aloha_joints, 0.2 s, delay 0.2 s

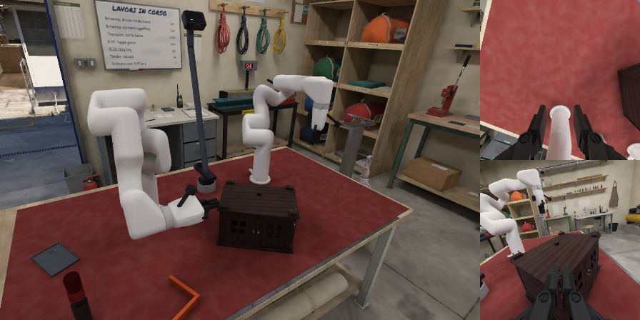R joints -40 11 22 141 73 95 -142, 422 -191 218, 2 100 0, 99 -2 -16, 6. L joints 30 -55 -35 132 -29 96 35, 299 470 330, 0 0 -100, 50 -87 0, 40. Camera 1110 -556 762, -74 52 -42, 55 83 5
[0.524, -0.960, -0.615, 2.306, -0.499, 1.682, 0.604, 0.44, -0.703, 0.192, 0.392, 2.456, 1.275, 1.654, -2.472, 0.07]

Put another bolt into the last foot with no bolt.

[0.524, -0.961, -0.615, 2.306, -0.499, 1.682, 0.603, 0.44, -0.704, 0.273, 0.498, 2.477, 1.362, 1.647, -2.645, 0.00]
